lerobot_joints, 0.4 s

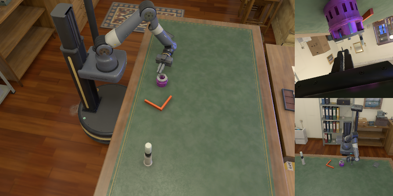R joints -21 57 88 -56 97 154, 442 -48 104, -21 -95 -22, 97 -22 5, 6. Torso joints 430. Base. Camera 552 -1080 1205, -11 58 -80, 98 19 0
{"j1.pos": -21.2, "j2.pos": 57.4, "j3.pos": 87.8, "j4.pos": -55.7, "j5.pos": 97.3, "j6.pos": 154.0, "grip.pos": 6, "t1.pos": 430.0, "forward.pos": 0.0, "left.pos": 0.0, "turn_left.pos": 0.0}

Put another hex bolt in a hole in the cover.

{"j1.pos": -21.2, "j2.pos": 58.9, "j3.pos": 87.5, "j4.pos": -55.8, "j5.pos": 97.0, "j6.pos": 155.1, "grip.pos": 0, "t1.pos": 430.0, "forward.pos": 0.0, "left.pos": 0.0, "turn_left.pos": 0.0}
